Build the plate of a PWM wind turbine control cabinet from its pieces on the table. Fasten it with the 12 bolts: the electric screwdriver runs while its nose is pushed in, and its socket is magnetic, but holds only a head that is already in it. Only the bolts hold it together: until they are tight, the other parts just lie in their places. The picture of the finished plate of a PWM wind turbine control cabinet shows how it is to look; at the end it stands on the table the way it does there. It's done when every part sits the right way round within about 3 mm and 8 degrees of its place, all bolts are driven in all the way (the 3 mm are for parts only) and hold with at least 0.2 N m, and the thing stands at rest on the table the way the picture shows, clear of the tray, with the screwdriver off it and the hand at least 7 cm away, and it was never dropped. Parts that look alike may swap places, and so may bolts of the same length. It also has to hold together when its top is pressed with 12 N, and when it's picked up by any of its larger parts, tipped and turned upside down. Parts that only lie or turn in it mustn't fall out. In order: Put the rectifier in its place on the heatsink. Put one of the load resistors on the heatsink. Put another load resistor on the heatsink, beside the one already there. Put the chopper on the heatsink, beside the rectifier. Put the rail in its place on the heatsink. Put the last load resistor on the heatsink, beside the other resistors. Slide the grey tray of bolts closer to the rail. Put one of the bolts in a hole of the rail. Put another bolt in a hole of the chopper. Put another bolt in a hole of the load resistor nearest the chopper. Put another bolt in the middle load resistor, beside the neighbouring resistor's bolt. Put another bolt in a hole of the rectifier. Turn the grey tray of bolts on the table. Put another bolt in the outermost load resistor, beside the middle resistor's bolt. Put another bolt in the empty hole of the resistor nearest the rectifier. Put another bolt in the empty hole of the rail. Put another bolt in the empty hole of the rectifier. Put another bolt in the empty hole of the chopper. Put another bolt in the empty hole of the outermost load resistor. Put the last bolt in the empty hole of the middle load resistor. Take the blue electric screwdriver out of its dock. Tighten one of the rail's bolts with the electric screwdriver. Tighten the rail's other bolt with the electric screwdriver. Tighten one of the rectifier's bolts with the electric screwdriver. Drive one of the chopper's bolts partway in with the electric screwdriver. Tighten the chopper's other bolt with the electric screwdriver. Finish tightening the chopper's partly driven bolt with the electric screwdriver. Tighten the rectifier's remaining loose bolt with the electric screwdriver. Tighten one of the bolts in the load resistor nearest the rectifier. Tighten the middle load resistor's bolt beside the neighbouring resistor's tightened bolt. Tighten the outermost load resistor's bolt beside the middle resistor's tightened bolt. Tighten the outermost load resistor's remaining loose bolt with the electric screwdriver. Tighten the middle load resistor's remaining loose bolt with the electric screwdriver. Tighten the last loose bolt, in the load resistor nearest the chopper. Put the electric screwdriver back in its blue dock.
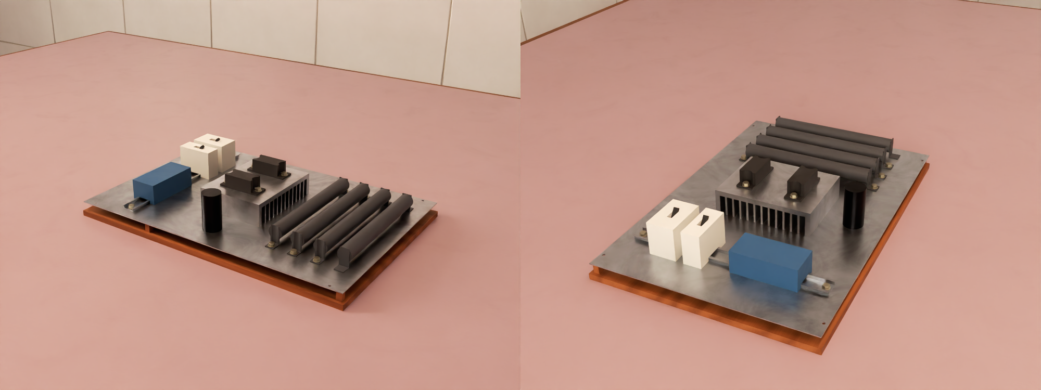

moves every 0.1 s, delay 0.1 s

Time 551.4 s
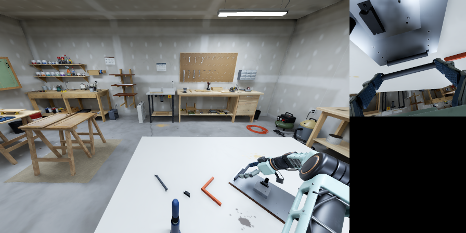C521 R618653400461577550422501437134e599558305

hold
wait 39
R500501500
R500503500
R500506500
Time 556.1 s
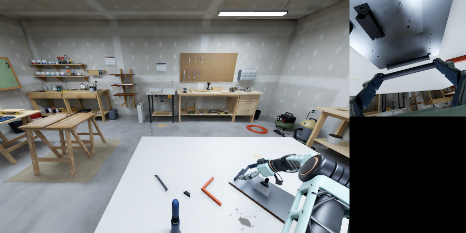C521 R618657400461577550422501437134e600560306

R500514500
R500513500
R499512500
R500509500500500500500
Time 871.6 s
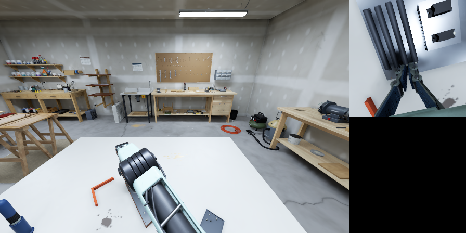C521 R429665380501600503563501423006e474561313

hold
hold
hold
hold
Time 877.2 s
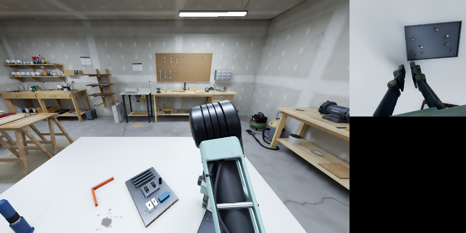C521 R540663353500600502459501409017e519522306

hold
hold
hold
B492500500
B478500500
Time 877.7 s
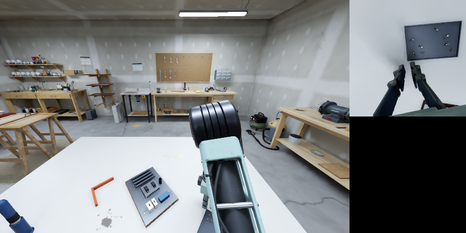C521 R540662353500600502459502409017e519522306

B466501500
B465501500
B476500500
hold
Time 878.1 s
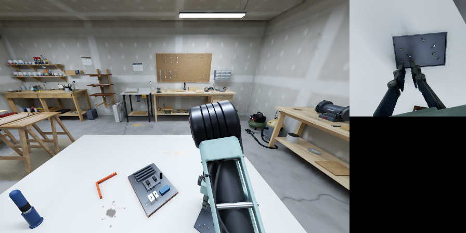C521 R540662354500600502459502409017e519522307

hold
hold
hold
hold
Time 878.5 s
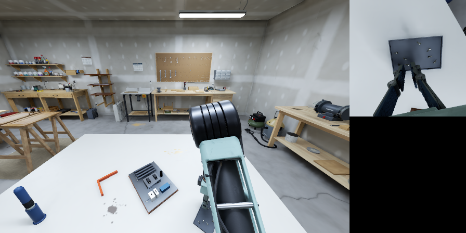C521 R540662353500600502459502409017e519522306

hold
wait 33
R500502500
R500505500
R500508500500501500500
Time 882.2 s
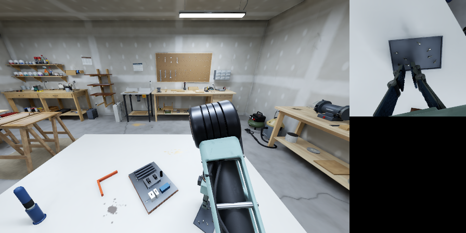C521 R540663354500600502459502409017e519522306

R499509500
R499508500
R500507500
R501506500
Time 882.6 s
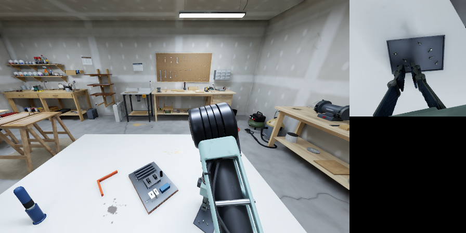C521 R540666353500600502458502409017e519524309

R501504500500500501500
hold
hold
hold
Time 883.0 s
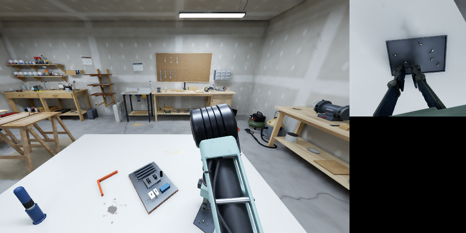C521 R540668354499600502458501409017e520525310

R500500500500500500491
R500500500500500500491
R500500500500500500491
R500501499500500500494
R501502499
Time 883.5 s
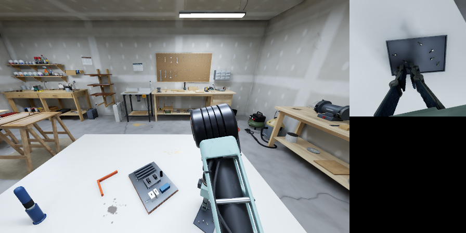C521 R540668354499600502458501409008e521525310

hold
hold
hold
hold
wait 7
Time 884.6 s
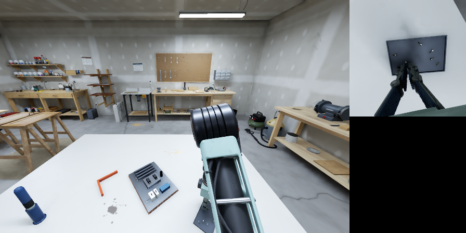C521 R540668354499600502458502409006e521525310

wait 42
R500501500
R499500500
R499498500
R500496500
R500494500500499500500
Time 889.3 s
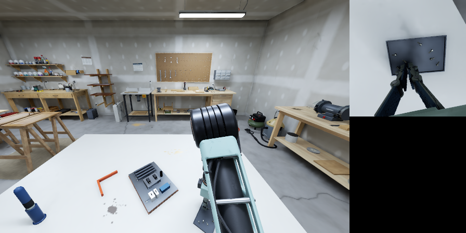C521 R540667353499600502458501409006e520525310

R500494500500496500500
R500496500500493500500
R500497499500490500500
R500498499500487500500
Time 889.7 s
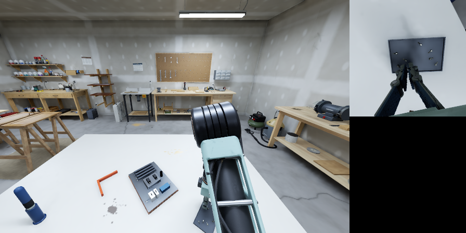C521 R540665353499600502465501406006e521523308

R499499499500484500500
R499500498500483500500
R499500498500483500500
R499500498500482500500
